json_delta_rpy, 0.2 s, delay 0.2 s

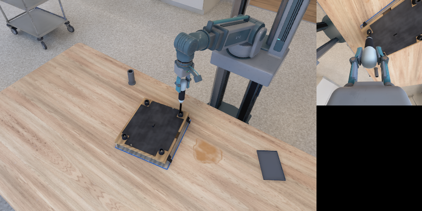R 539 -79 267, 0 0 -100, 94 -33 0, 36. Base. Camera 1216 299 1032, -52 -40 -76, -59 80 -2

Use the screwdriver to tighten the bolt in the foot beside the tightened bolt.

{"arm": {"position": {"x": 0.7, "y": 0.8, "z": -2.9}, "grip": 0.00}}
